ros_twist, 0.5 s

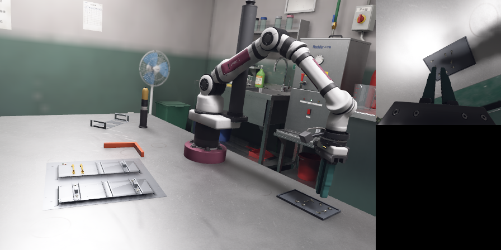R -33 481 60, 0 0 -100, -51 -86 0, 10. Camera 711 862 376, -57 -79 -22, -82 56 10

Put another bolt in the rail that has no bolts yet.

twist: {linear: {x: 0.001, y: 0.020, z: -0.031}, angular: {x: -0.01, y: 0.01, z: -0.24}}
gripper: {position: 0.010}
